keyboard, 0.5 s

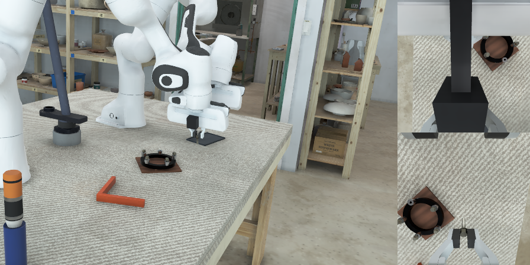R 32 397 1300, 8 97 23, 93 1 -36, 10. L 68 354 1396, -16 90 -41, -93 0 36, 24. Camera 528, 3 29 96, 100 -9 0

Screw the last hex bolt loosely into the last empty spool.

R> a7 w4 k1 q7 l2 x5 L> d8 f1 w15 i2 q5 j2 z4
